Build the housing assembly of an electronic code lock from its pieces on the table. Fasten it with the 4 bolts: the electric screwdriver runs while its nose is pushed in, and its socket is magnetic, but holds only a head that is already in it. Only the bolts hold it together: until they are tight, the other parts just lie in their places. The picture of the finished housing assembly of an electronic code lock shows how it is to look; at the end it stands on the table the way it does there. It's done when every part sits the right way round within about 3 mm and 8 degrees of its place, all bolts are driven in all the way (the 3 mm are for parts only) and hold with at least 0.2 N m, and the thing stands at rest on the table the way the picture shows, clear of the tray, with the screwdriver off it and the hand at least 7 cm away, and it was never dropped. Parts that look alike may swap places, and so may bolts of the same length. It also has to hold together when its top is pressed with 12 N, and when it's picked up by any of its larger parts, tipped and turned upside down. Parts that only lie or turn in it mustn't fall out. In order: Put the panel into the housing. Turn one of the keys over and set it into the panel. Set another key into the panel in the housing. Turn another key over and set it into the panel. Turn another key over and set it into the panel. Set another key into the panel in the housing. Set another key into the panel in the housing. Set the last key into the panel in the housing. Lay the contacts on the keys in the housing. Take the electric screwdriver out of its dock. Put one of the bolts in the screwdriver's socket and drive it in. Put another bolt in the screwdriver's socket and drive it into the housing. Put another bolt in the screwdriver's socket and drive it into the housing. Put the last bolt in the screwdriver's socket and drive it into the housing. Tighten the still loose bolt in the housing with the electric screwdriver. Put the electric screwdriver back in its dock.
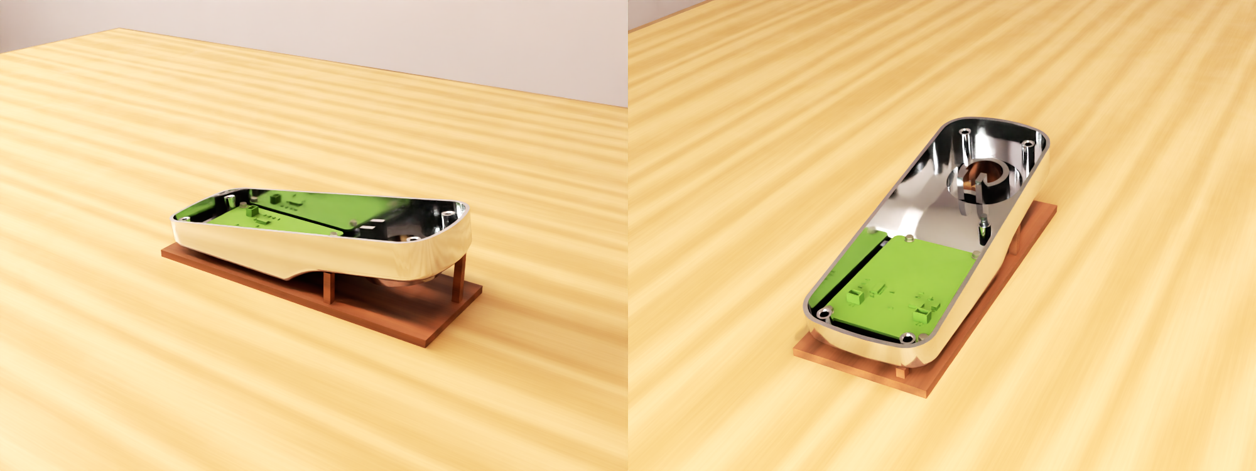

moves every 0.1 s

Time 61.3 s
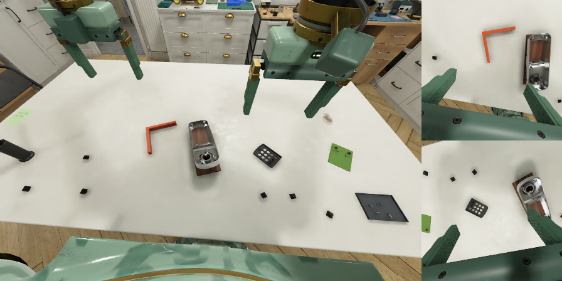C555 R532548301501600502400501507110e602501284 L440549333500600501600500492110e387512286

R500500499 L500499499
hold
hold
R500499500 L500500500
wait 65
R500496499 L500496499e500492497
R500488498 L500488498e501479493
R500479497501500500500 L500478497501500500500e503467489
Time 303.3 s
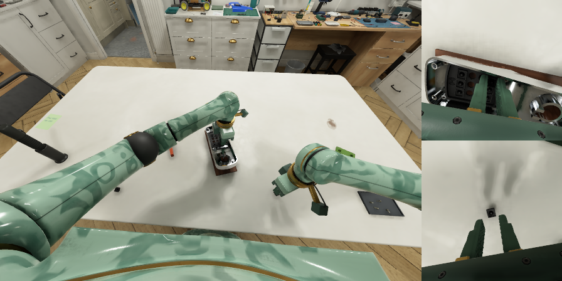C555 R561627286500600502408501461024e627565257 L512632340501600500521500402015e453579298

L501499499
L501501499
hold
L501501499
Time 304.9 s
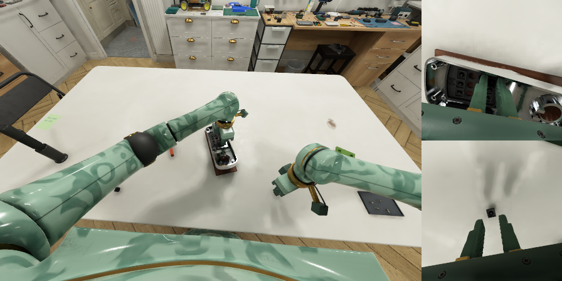C555 R561627286500600502408501461024e627565257 L512632340501600501521500402015e453579298

L501499499500500500515
L501499499500500500506
hold
hold
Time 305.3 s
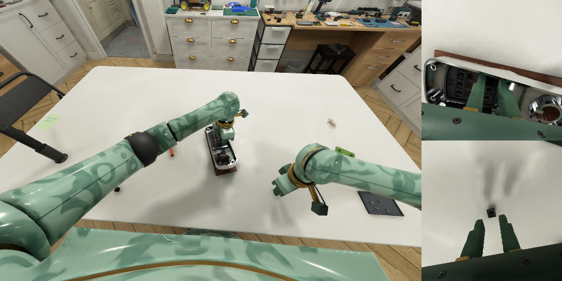C555 R561627286500600502408501461024e627565257 L512632340501600501521500402021e453579298

L500499500
L500495500
L500491499
L499488499
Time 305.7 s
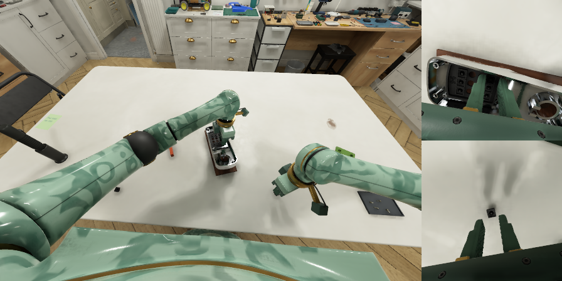C555 R561627286500600502408501461024e627565257 L512630340501600501521500402021e453578299

L499488500
L500492500
hold
hold
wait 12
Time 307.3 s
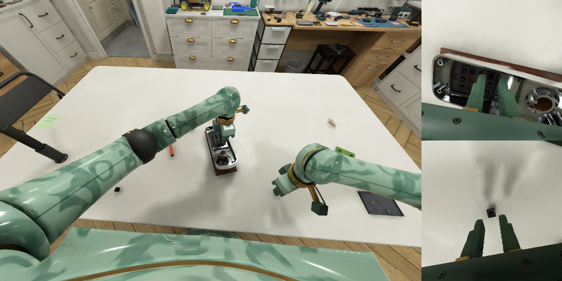C555 R561627286500600502408501461024e627565257 L512627340501600500521500402021e452577299

hold
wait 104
R500500500500500500503
R500504499
R500510497500500500496
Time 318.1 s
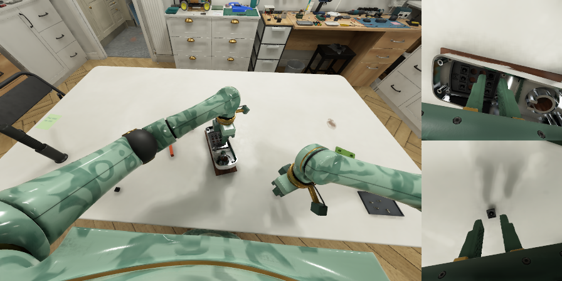C555 R561628286500600502408501461027e627566257 L512627340501600500521500402021e452577299

R500514497
R501516499
R500513499
R500508499
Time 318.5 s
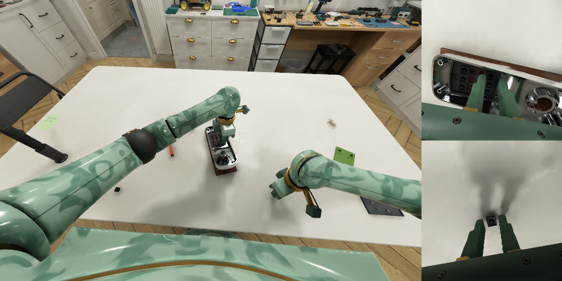C555 R561634285500600502408501461023e626568256 L512627340501600500521500402021e452577299

R500504499
hold
hold
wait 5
R500500500500500500488
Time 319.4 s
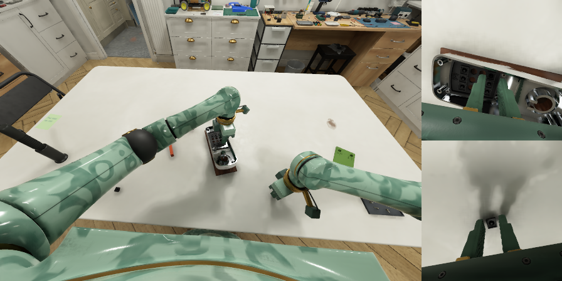C555 R561634285500600502408501461023e626569255 L512627340501600500521500402021e452577299

hold
hold
R500499500500500500495
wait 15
L500498499
R500495499 L500492499
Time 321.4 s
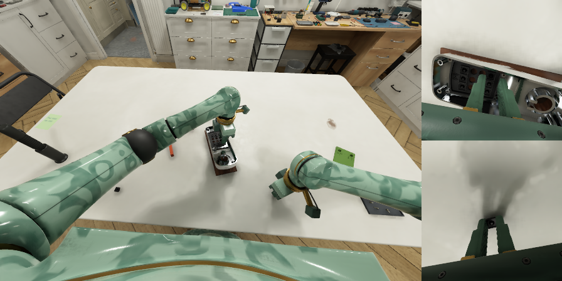C555 R562634285500600502408501461015e626569255 L512627340501600500521500402021e452577299

R499487500500499500500 L498483499500500500504
R497475503500497500500 L489473498
R494466507500493499500 L478467495
R485465516500488499500 L463472493
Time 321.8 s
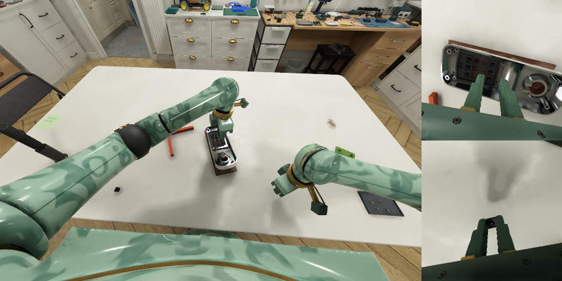C555 R560625287500600503410501457015e626565258 L508617339502600501521501402025e446574302

R475468526500483500500 L452480491
R469474534500480500500 L446488491499500500500
R468478537500478500500 L444491491
R467483539500476500500 L444494490e448499489
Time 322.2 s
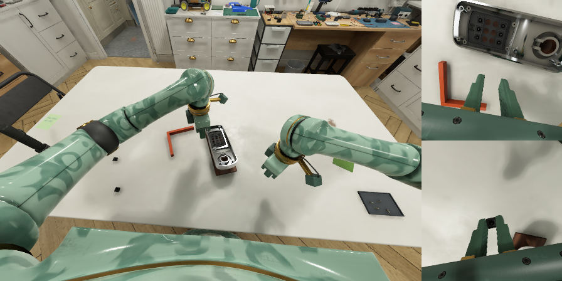C555 R549614299500600502425501434015e616564275 L488611335502600501521501402025e425572302

R466486540501475500500 L444496490
R465489540501474500500 L444500490
R464491540501474500500 L444501491e453499477
R465496539501474500500 L444502490
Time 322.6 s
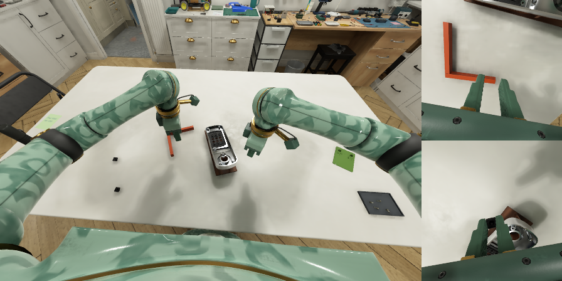C555 R534609316499600501455501411015e600563290 L465610331502600501521501402025e404572293

R466499539501474500500e456510519 L444503489
R466501540501474501500 L444504488
R465504540501475501500 L444506488e462498464
R465510539502477500500 L444507489
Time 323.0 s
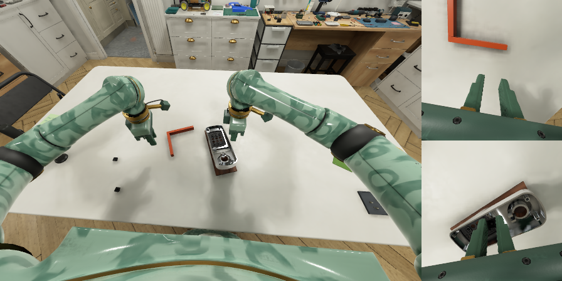C555 R519609333498600500491500400015e580567297 L442612326502600501521500402025e387571280

R467517537502479500500 L444508489
R472526532502481500500 L445508490e471492463
R478533525502484501500 L447509490
R488532514502490501500 L448510491
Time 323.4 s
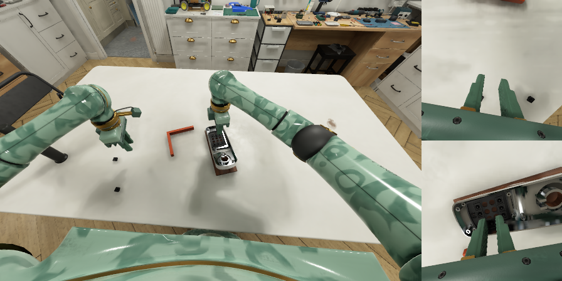C555 R507619346498600499518499402015e559570298 L419615322502600500521500402025e375568264

R496526505 L450511492
R501519500 L458511493
R502513500501500500500 L469511495
R502508500 L481510497
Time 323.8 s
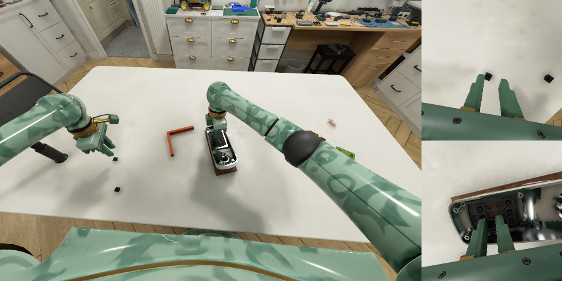C555 R506627347498600500522501402015e557573296 L402620319502600500521500402025e369562254

R501504499 L490509498e500503494
L496507499
L499505500
hold
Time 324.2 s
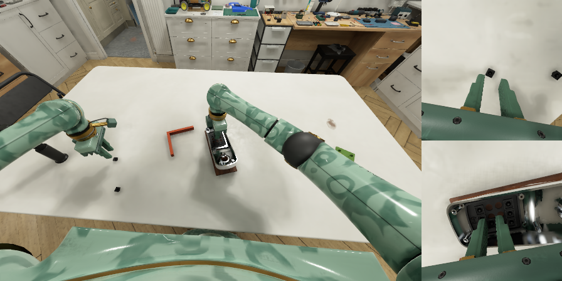C555 R506629347498600501522501402015e557574296 L399623319502600500521500402025e369563252

hold
hold
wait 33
R500501500
R501503500
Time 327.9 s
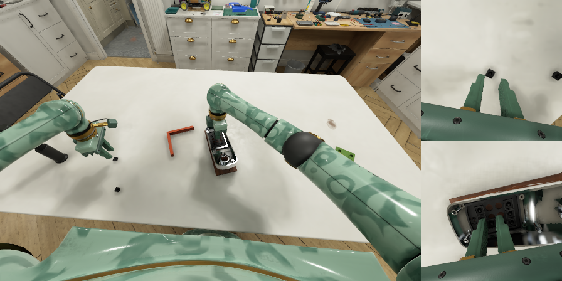C555 R506629347498600501522501402015e557574296 L399624319502600500521500402025e369563252

R501505500
R501505499
R500503499
R500502500
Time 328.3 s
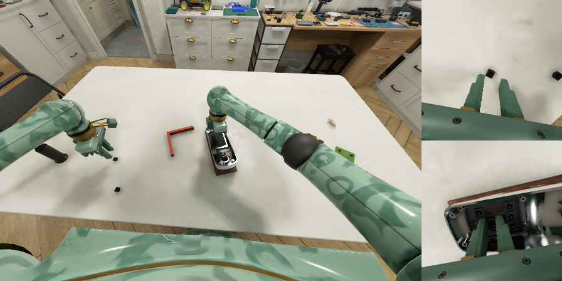C555 R506631347498600501522501402015e556574296 L399624319502600500521500402025e369563252

hold
R500501500
R500501499
R500501499
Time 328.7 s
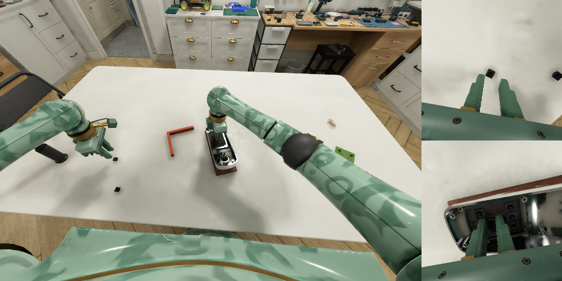C555 R506631348498600501522501402015e556574295 L399624319502600500521500402025e369563252

R500501499
hold
hold
hold
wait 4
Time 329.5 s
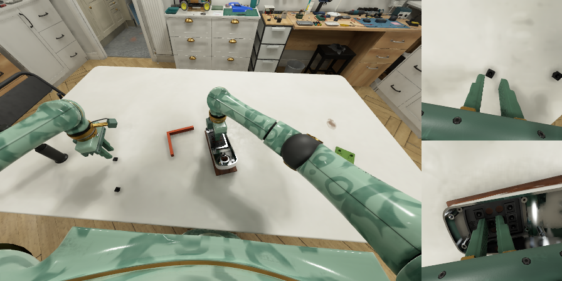C555 R506632347498600501522501402015e556575295 L399624319502600500521500402025e369563252

R500500500500500500514
R500500500500500500505
hold
hold
hold
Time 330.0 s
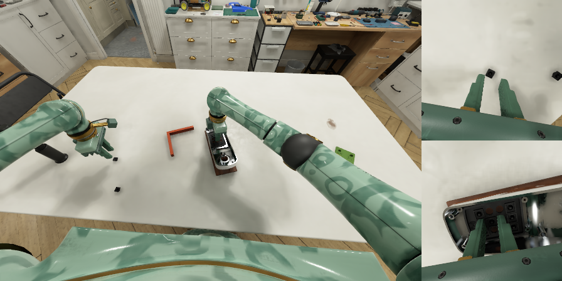C555 R506632347498600501522501402020e556575295 L399624319502600500521500402025e369563252

R501496500
R501491499
R500487499
R500487499
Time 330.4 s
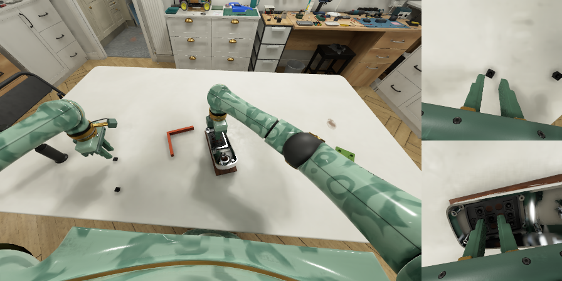C555 R506628347498600501522501402020e557574296 L399624319502600500521500402025e369563252

R500491500
hold
hold
R500499499
hold
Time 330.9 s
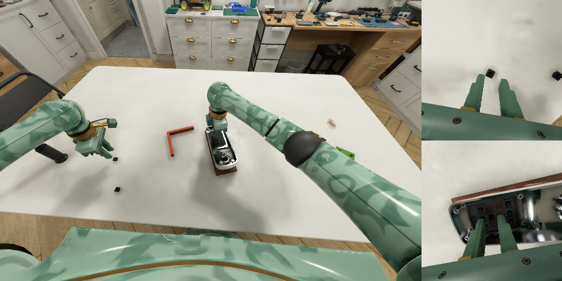C555 R506627347498600501522501402020e557573296 L399624319502600500521500402025e369563252

hold
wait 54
L500501500500501500503
L498505499500504500500
L496510499500508500496
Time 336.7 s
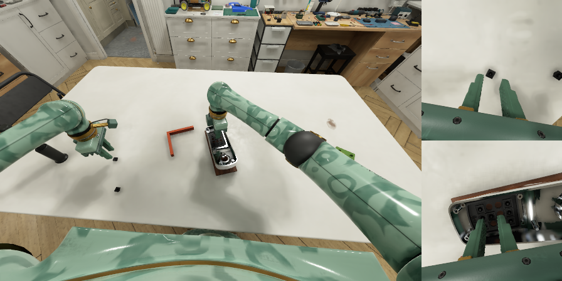C555 R506627347498600501522501402020e557573296 L399625319502600500519500402028e369564252

L496517499500514500500
L497522499500518500500
L498520499500514500500
L499514499500508500500
